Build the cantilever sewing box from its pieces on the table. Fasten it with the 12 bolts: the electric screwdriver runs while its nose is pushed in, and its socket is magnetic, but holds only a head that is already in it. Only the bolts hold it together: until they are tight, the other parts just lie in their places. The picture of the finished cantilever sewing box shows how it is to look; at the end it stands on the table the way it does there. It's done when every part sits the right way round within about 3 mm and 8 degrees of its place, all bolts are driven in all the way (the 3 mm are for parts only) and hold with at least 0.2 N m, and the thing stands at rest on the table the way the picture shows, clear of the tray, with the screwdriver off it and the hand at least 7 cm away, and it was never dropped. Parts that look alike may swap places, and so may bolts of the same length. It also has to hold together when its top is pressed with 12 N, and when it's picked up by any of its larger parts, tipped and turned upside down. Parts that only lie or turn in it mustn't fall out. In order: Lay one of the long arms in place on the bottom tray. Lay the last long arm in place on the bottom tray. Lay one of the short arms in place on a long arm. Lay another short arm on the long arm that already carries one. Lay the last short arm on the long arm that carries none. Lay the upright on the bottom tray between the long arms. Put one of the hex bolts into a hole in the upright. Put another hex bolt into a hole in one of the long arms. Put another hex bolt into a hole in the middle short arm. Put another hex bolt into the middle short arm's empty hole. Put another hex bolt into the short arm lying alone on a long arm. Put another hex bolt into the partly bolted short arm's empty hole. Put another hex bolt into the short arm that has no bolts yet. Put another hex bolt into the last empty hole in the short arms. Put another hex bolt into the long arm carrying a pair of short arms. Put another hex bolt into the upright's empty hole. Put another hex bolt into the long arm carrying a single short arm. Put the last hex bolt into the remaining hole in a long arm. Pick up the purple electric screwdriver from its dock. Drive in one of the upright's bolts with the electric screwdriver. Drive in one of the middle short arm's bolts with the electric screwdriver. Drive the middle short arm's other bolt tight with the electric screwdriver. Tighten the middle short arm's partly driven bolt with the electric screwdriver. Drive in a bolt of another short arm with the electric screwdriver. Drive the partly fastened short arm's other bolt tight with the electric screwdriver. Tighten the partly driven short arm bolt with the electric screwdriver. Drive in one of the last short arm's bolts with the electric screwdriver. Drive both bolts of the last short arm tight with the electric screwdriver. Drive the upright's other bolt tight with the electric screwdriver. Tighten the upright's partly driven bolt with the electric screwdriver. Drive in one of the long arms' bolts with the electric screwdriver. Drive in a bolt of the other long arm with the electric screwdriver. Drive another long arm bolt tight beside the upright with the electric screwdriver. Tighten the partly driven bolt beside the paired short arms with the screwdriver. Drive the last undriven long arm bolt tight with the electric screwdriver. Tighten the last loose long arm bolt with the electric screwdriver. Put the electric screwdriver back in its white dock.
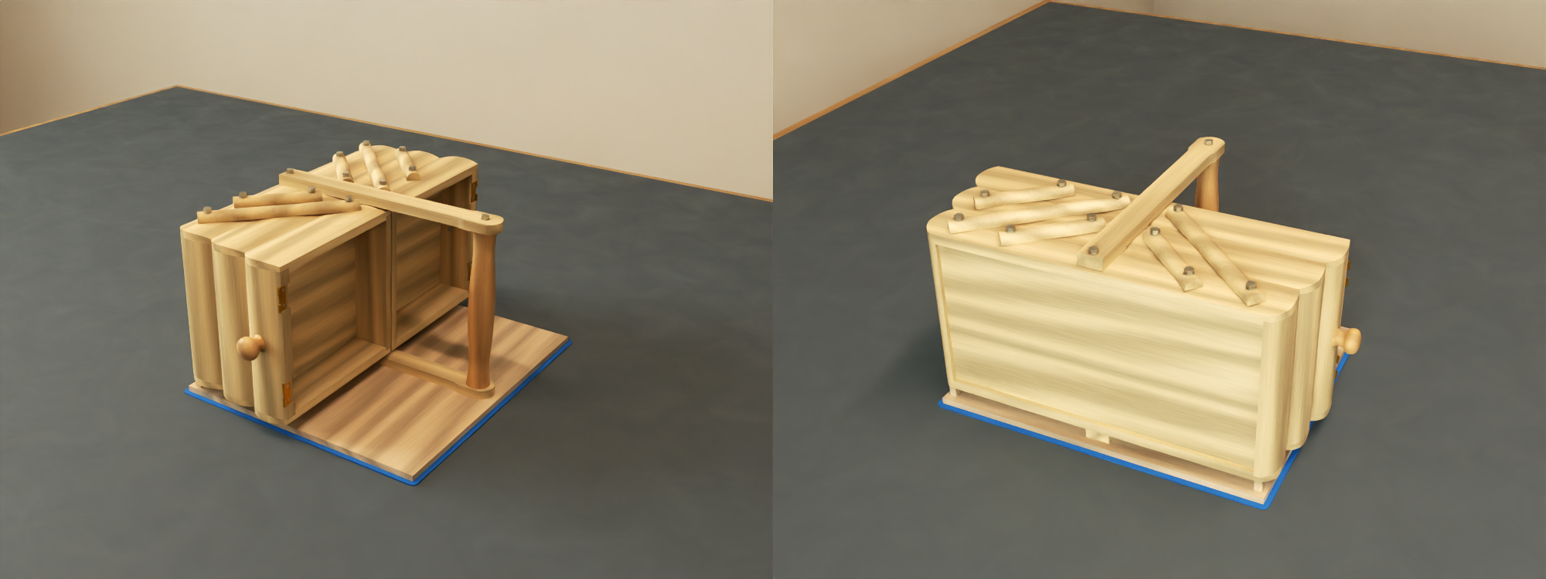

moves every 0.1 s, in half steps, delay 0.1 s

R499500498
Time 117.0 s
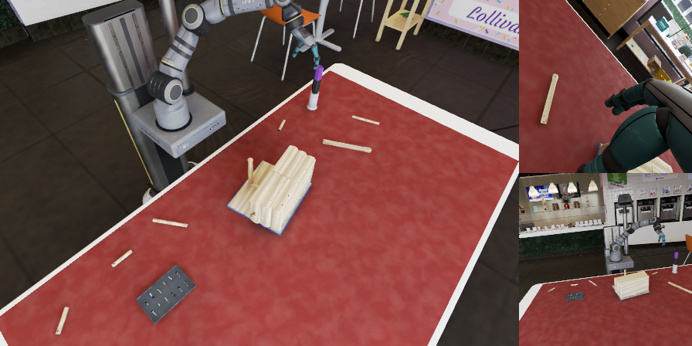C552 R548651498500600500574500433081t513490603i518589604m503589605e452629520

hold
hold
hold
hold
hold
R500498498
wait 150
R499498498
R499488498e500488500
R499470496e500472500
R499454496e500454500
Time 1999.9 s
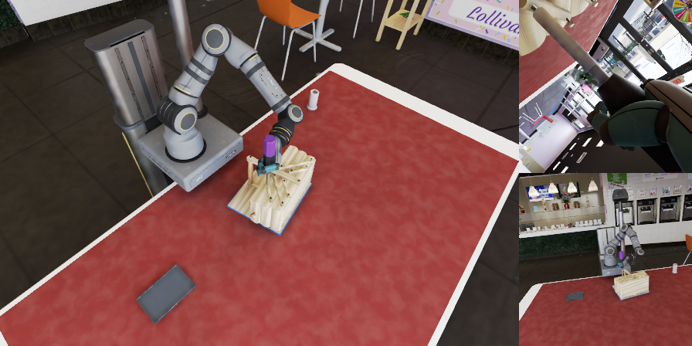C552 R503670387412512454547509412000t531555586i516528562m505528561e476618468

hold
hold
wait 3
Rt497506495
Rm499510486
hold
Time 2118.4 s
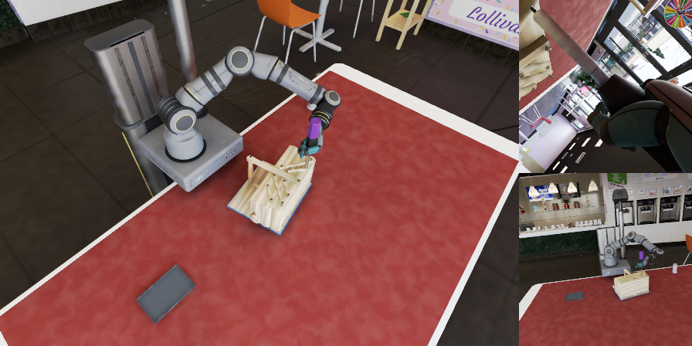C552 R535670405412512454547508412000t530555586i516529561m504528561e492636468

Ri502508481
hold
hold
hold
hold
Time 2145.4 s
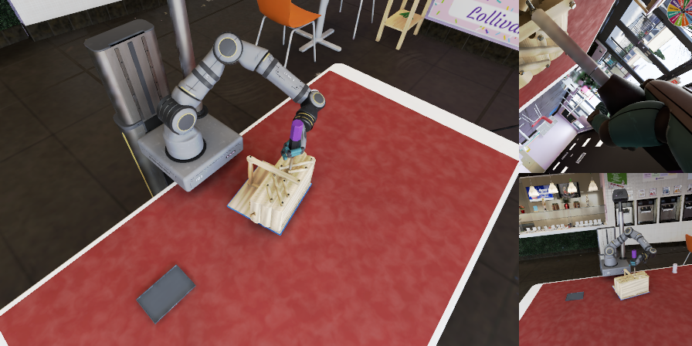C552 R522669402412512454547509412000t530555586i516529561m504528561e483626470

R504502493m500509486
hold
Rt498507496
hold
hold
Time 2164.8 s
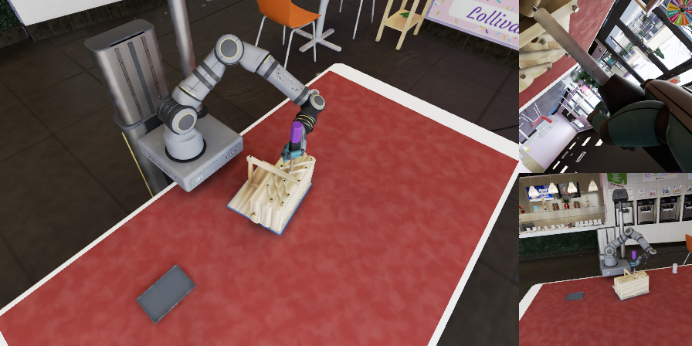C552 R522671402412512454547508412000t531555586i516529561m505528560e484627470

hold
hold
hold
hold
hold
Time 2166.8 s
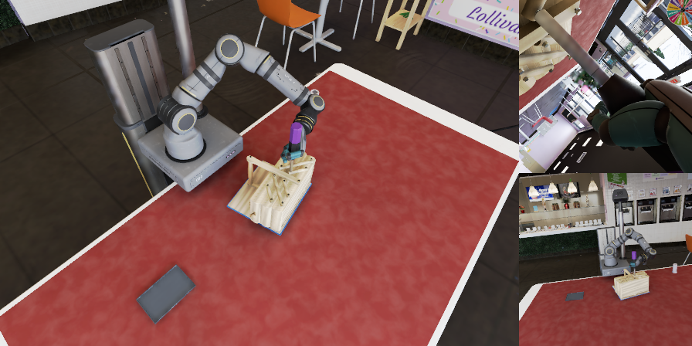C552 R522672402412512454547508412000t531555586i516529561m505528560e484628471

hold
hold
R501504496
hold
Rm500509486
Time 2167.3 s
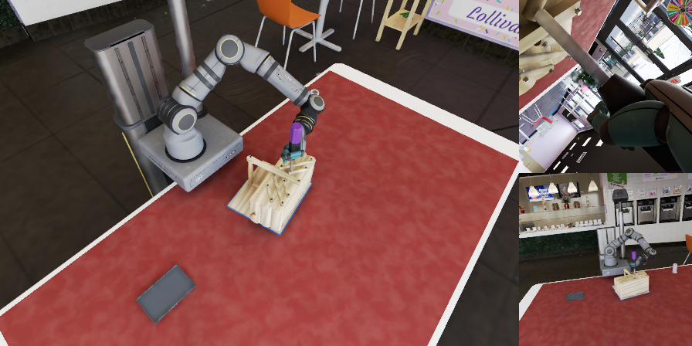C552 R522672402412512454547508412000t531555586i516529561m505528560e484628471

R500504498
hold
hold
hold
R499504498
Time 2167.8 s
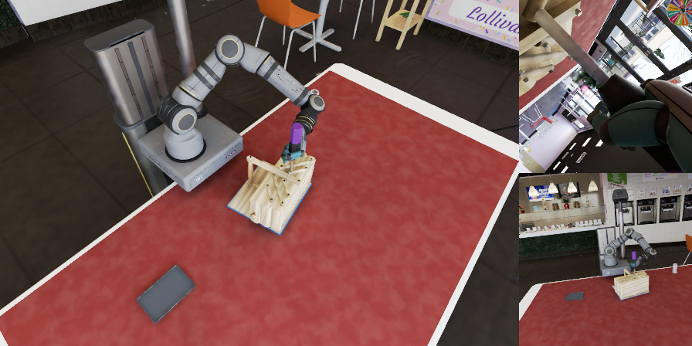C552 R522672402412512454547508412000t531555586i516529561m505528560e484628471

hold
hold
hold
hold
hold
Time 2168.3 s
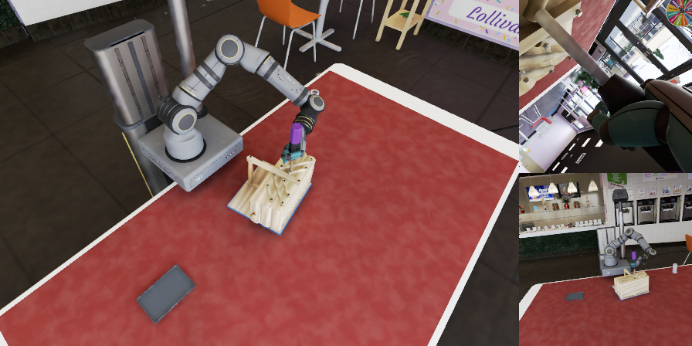C552 R522672402412512454547508412000t531555586i516529561m505528560e484628471

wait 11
Ri501508481
hold
hold
Ri502508481
hold
hold
Rm500510487
hold
hold
R500500498
R502496499
R502494499
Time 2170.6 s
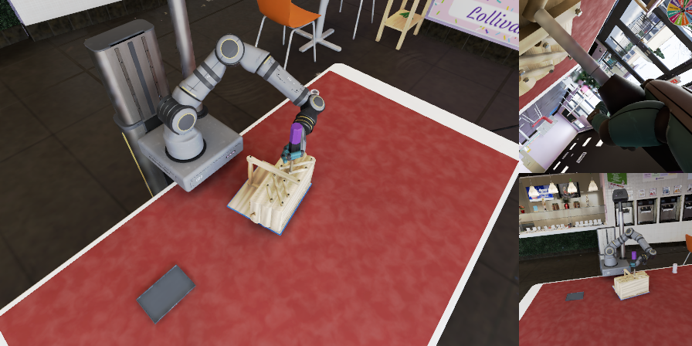C552 R522672402412512454547508412000t531555586i516529561m504528561e484628471

R502496499
hold
R500496498
R499494498
R499492498
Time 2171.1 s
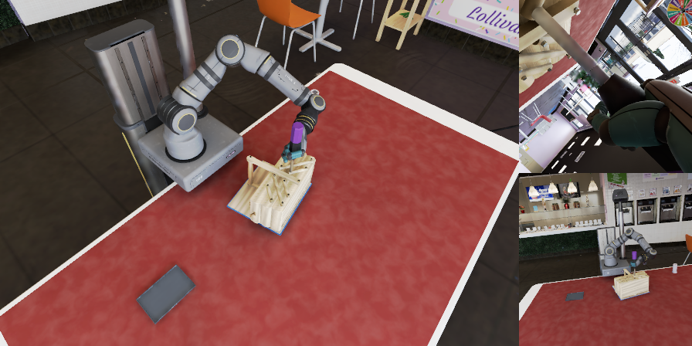C552 R523671402412511454547508412000t531555586i516529561m504528561e485628471

R498488500
R502484500
R512478503
R525476506m500509486
R547480511
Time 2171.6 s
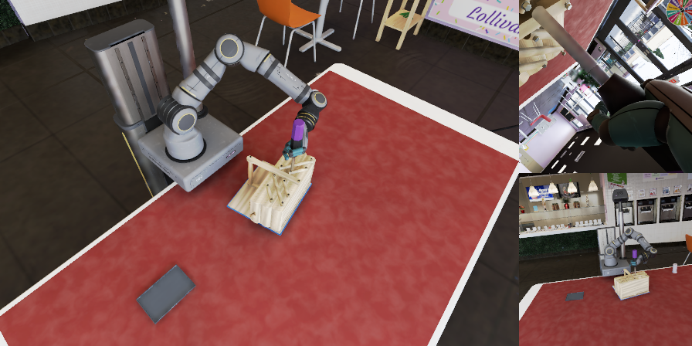C552 R524668402412511454547508412000t531555586i516529561m505528561e484628471

R558488514
R556496513
R541500510
R521498505
hold
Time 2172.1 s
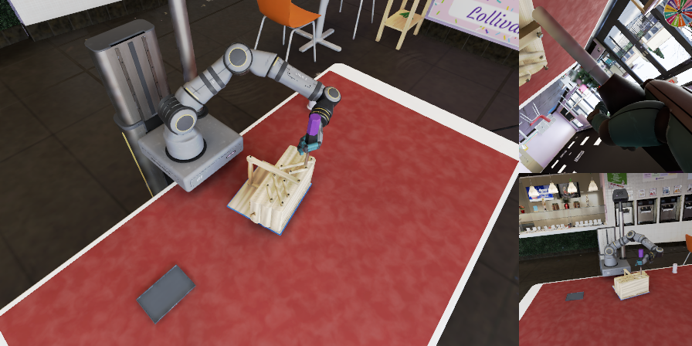C552 R535666405412511454547508412000t531555586i516529561m504528560e490634468

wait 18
Rm501509486
hold
hold
hold
hold
hold
Rt498508495
hold
Rm500510486
hold
hold
hold
hold
Rm499509486
hold
Ri501508482
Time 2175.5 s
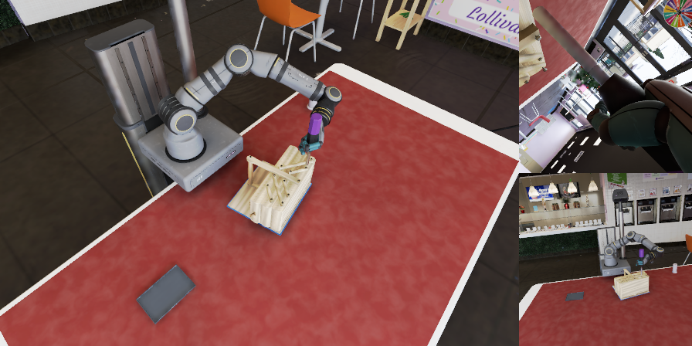C552 R535666406412511454547508412000t531555585i516529561m504528560e491634468

hold
hold
Rt497507496
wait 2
R499500498m501510486
R499506498
R499512498
R500514498
R500514498
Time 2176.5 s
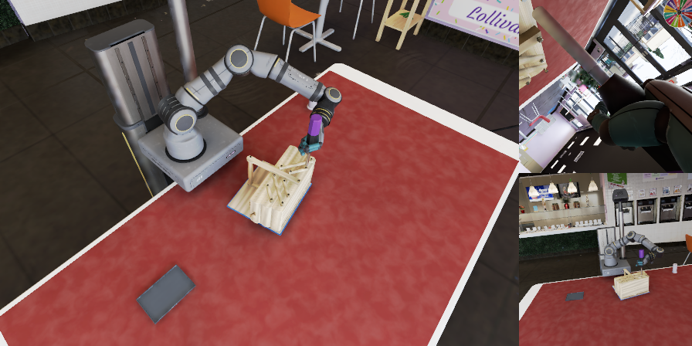C552 R535667406412511454547508412000t531555586i516529561m505528560e491635468

R500510500
R498506500
R499504498
R499504498
hold
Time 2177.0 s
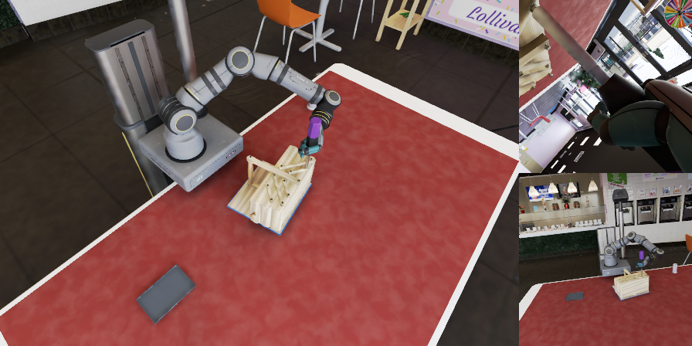C552 R535670406412511454547508412000t531555586i516529561m505528560e492636468

R499502498
R499504498
R499506498m500510486
R499506498
R499508498
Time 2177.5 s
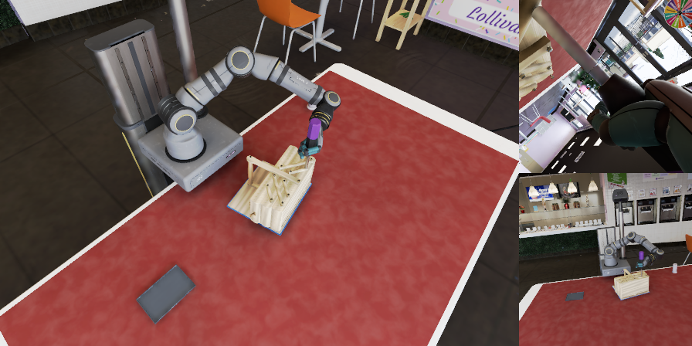C552 R535671406412511454547508412000t531555586i516529561m505528560e492636468

hold
Ri502508481
hold
hold
hold
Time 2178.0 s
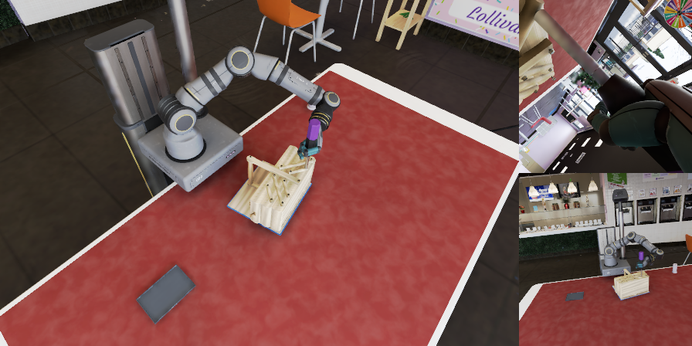C552 R535672405412512454547508412000t531555586i516529561m505528560e492636468

R500504498
R499504498
hold
R499504498
hold
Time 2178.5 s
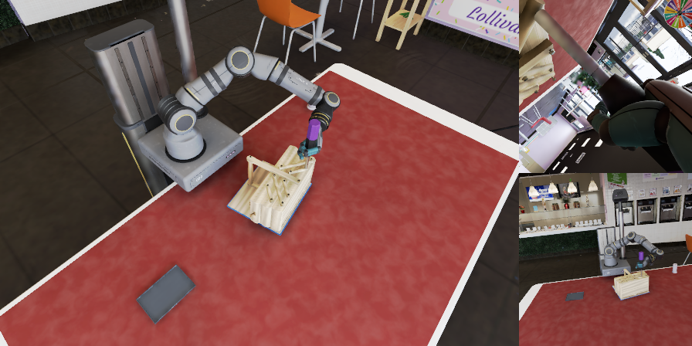C552 R535672405412512454547508412000t531555586i516529561m505528560e492636468

hold
R499504498
hold
hold
R500504498
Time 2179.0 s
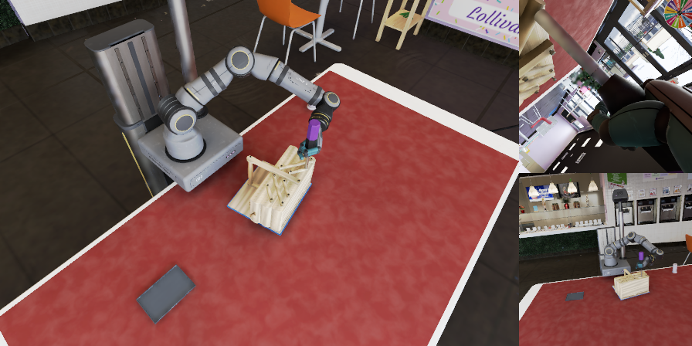C552 R535672405412512454547508412000t531555586i516529561m505528560e492636468

hold
hold
hold
hold
Rt497507495
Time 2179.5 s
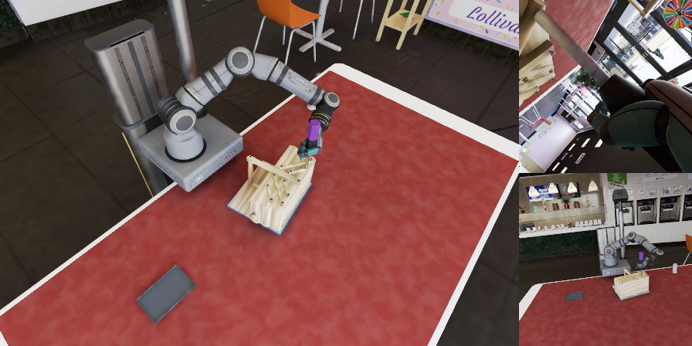C552 R535672405412512454547508412000t531555586i516529561m505528560e492636468

hold
hold
hold
hold
hold
hold
hold
hold
Rt498506496
hold
hold
Rt498506497
hold
hold
hold
hold
hold
hold
Rt498507496
hold
hold
hold
hold
hold
Rt497508495
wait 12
Rt498508494i503508482
hold
hold
hold
hold
Ri502508482
Rt498507496
hold
hold
hold
hold
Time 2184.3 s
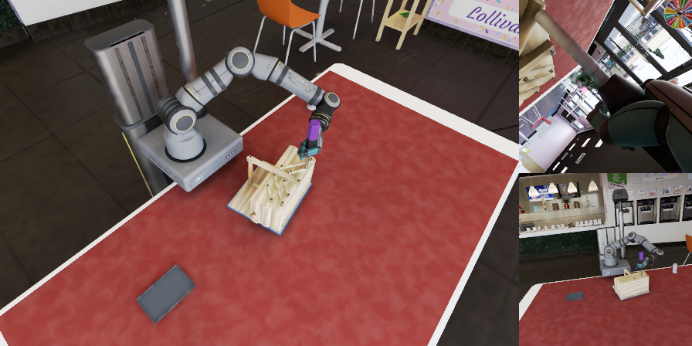C552 R535672405412512454547508412000t531555585i516529561m505528560e492636468

hold
Ri501508481
hold
hold
hold
Rt497508495
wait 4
R499502498
R500498498
R500496498
R500496498
R500496498
R502496499
hold
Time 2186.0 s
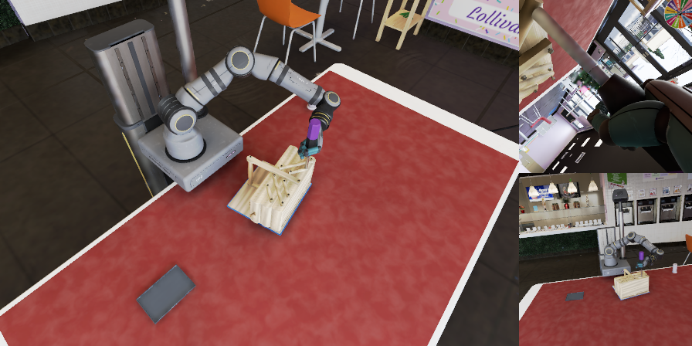C552 R535671406412512454547508412000t531555585i516529561m505528560e492636468

R500494498
R499492498
R500490498
R496484499
R492476500
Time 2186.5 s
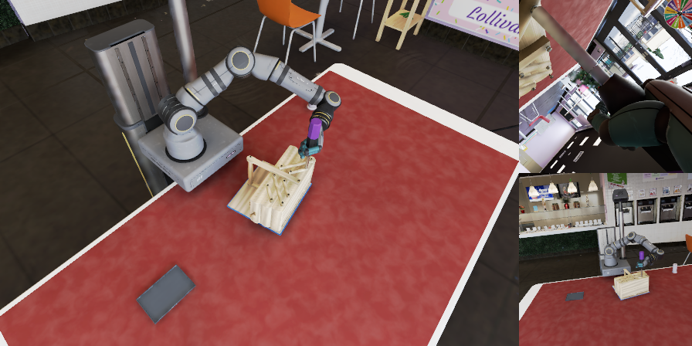C552 R536670406412510454547508412000t531555585i516529561m505528560e492636468

R476476507
R453484518
R428494528i502508482
R407498536
R396498539
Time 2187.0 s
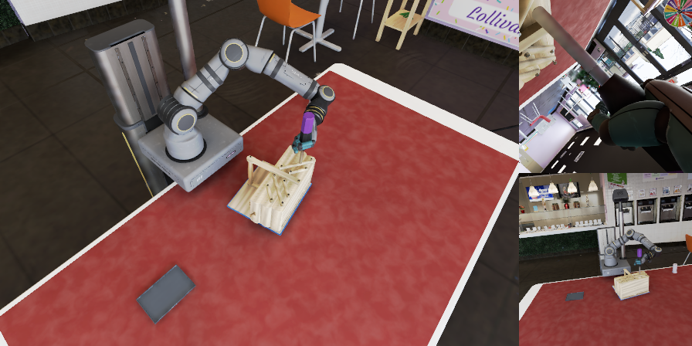C552 R528667408412511454547508412000t531555585i516529561m505528560e486630471

R393500543e419446522
R398500540
R410498534
R426496526
R446496518
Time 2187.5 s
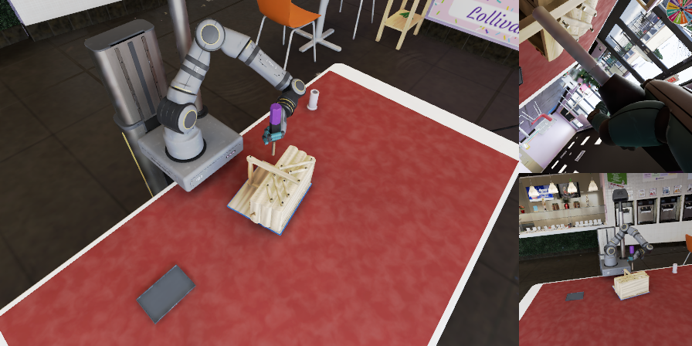C552 R506667417412511453548508412000t531555585i516529561m505528560e468617475

R464498512
hold
R494498501m499510487
Rt497507496
hold
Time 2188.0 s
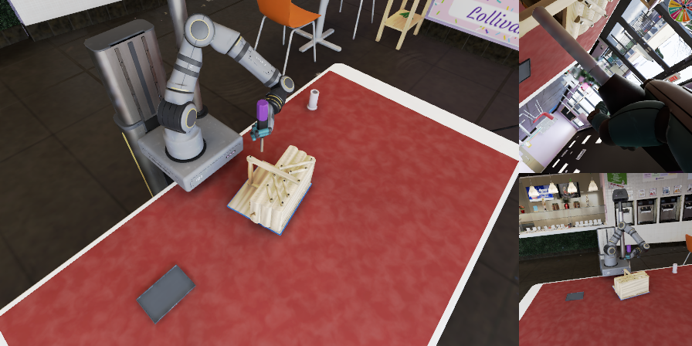C552 R498667420412511454547508412000t531555585i516529561m504528560e462613473

hold
hold
Rm500509486
hold
hold
Rm501510486
Ri502508481
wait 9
Rm500510486
Rt498507495
hold
Ri501508481
hold
hold
Rm499510486
hold
hold
hold
hold
hold
hold
Rm501509486
hold
hold
hold
hold
hold
hold
Rt497507496
hold
Ri502508482
hold
hold
hold
hold
hold
hold
Rm500510487
hold
hold
hold
hold
hold
hold
Rt498507496
Rm499509486
Ri502508481
hold
hold
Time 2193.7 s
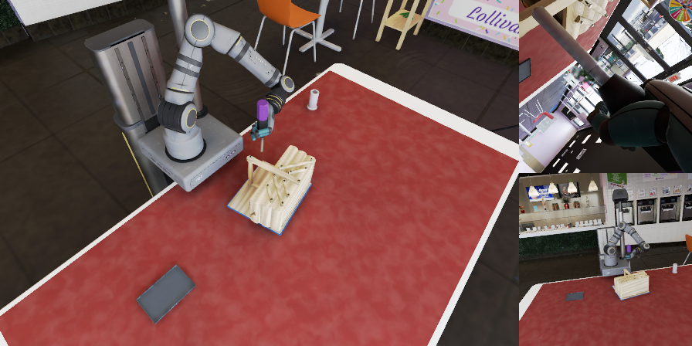C552 R498667420412511454547508412000t531555586i516529561m504528560e462613473

R497498497
R487498493
R474498490m500510486
R466498488500500500500
R464500487
R472502489m501510486
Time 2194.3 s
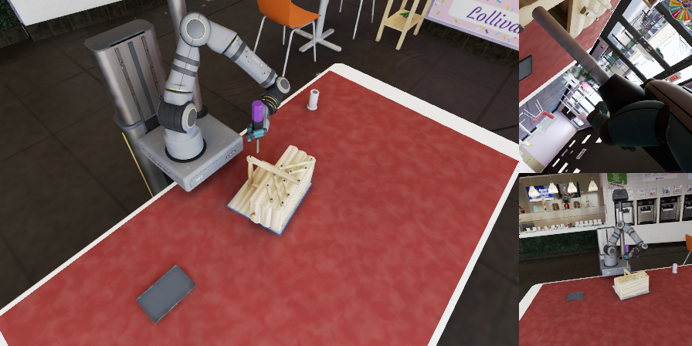C552 R494667419412511454547508412000t531555586i516529561m504528560e459611471

R481504491
R491506496
R497508497
R498508500i501508481
R500506498
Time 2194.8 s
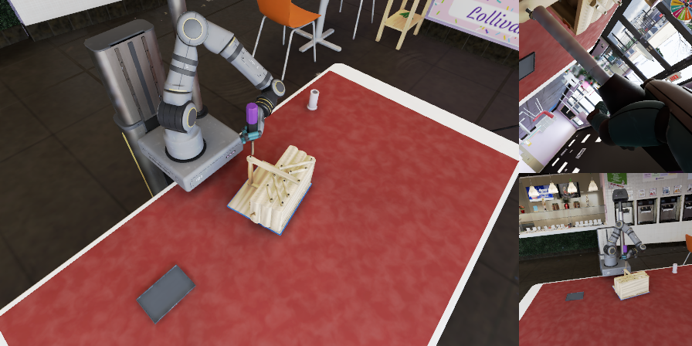C552 R490668418412510454547508412000t531555586i517529561m505528560e458610470

R499504498
R499500496
R497500495
R497498493
hold
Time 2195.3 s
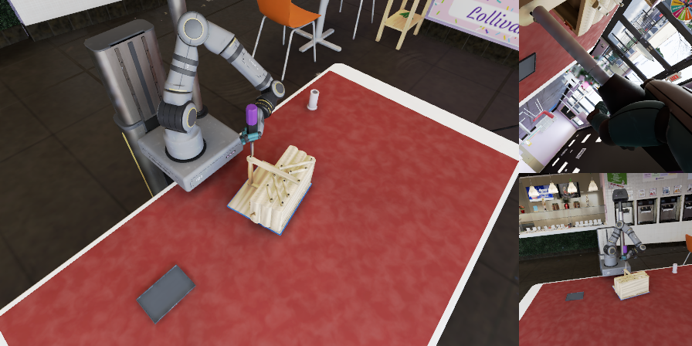C552 R490669418412510454547508412000t531555586i516529561m505528560e458610470

R497498495
Rm499510486
hold
R500498498
R502496499
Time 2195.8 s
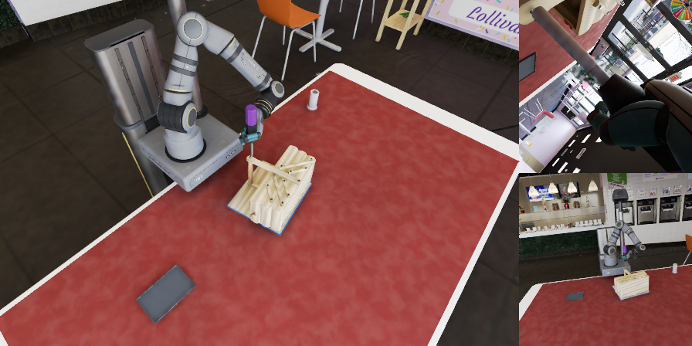C552 R490669417412510454547508412000t531555586i516529561m504528560e458610470

R502494500
R500492500
hold
R500496498m501510486
hold
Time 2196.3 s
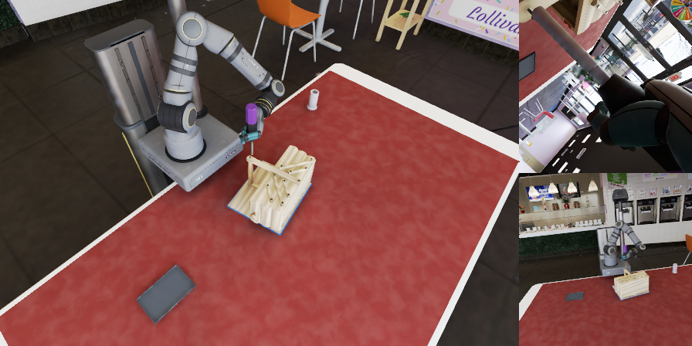C552 R490668418412510454547508412000t531555586i516529561m505528560e457610469

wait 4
R500498498
R514494501i502508482
R529488507
R539490509
R538492511
R525498506
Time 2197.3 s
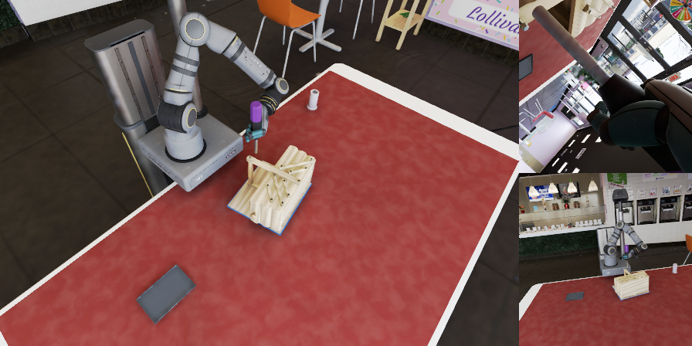C552 R494667419412510454547508412000t531555586i516529561m505528560e460611471

R512498503
Rt497507496m500510486
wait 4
Rm499510486
hold
hold
Rt497507495
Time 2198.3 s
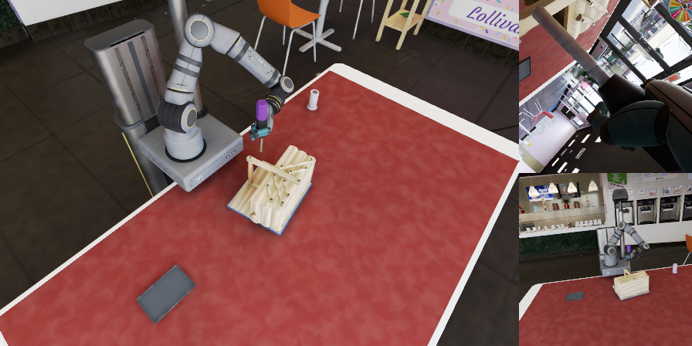C552 R498667420412510454547508412000t531555585i516529561m505528560e462613473

hold
hold
hold
Rm501510486
hold
hold
hold
hold
Rt498506497
hold
hold
hold
Ri501508481
hold
hold
hold
Rm500510486
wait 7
Rm499510486
hold
Rt497507495
hold
Ri502508481
Rm500510486
Rt498506496
Rm501510486
hold
Rt498506497
hold
hold
hold
hold
R495498495
R484498488
R472498481
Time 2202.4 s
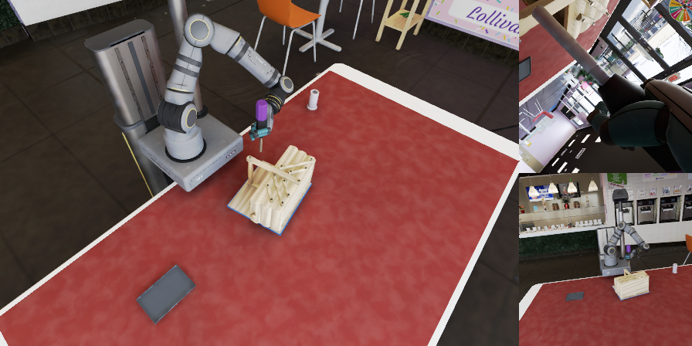C552 R497667420412510454547508412000t531555586i516529561m505528560e462613473

R462498477
R460500476
R468502480
R478504487
R489504493
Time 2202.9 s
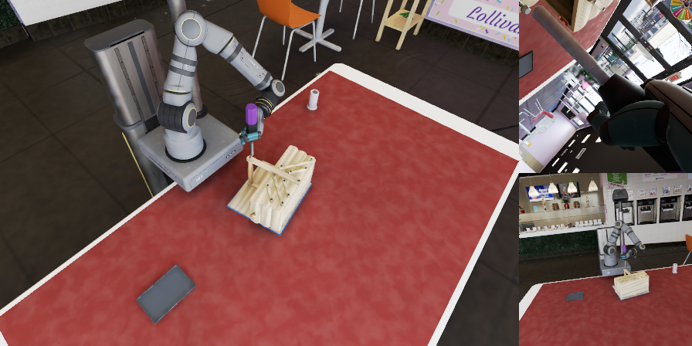C552 R490667416412510454547508412000t531555586i516529561m505528560e457609468

R497504497
R500504498
R500504498i502508482
R499504498
hold
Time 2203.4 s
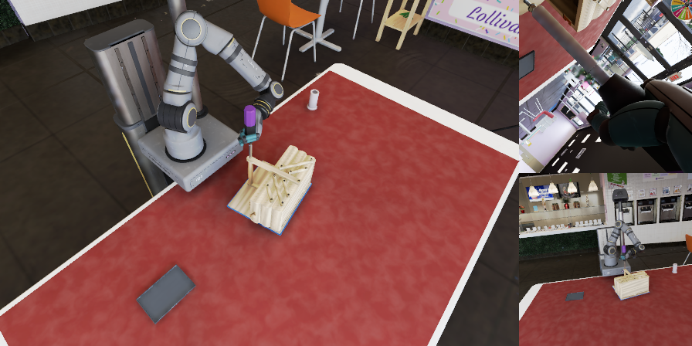C552 R489668416412510454547508412000t531555586i516529561m505528560e457609468

R499502498
hold
hold
Rm499510486
R500500498
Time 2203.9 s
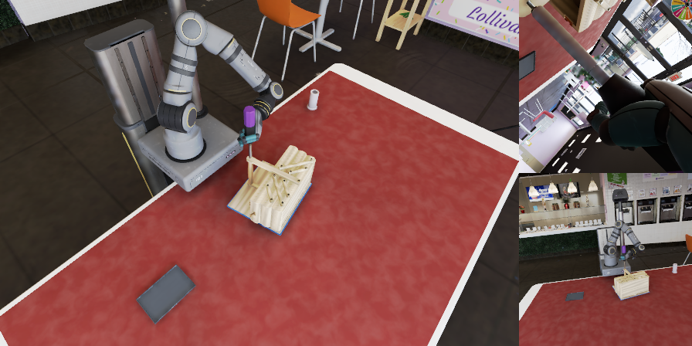C552 R489669415412510454547508412000t531555586i517529561m505528560e457609468

hold
hold
hold
R499500498500500500500
Rm501510487
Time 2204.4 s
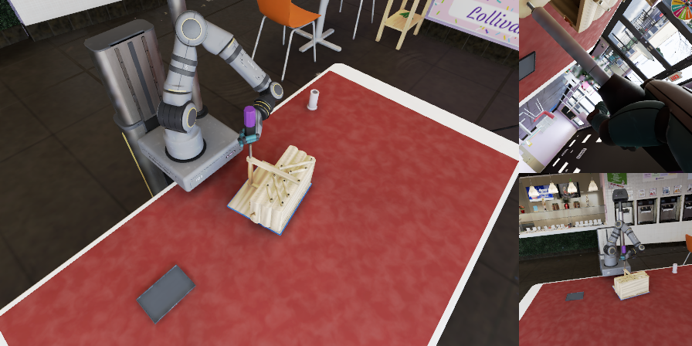C552 R489669415412511454547508412000t531555586i516529561m504528560e457609468

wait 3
Rt498507496
Ri501508481
hold
R499502498t497507495
R499504498
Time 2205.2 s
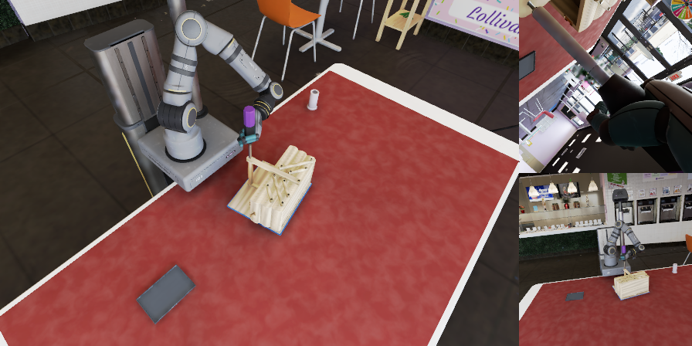C552 R488669415412511454547508412000t531555586i516529561m505528560e457609468

R499506498
hold
R500504498
R501504496
hold
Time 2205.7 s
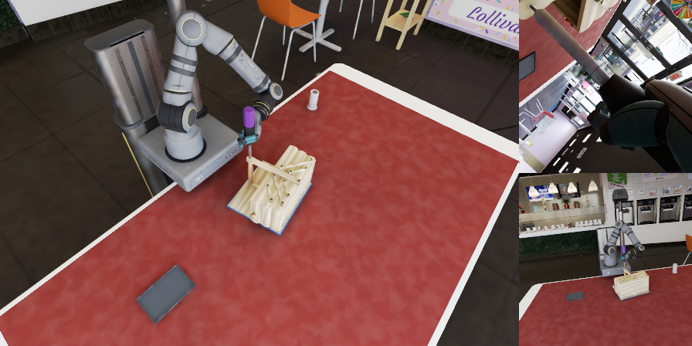C552 R488669415412511454547507412000t531555585i516529561m505528560e458609468

hold
R500502498t498506497
R500500500
R502498500m500510486
hold
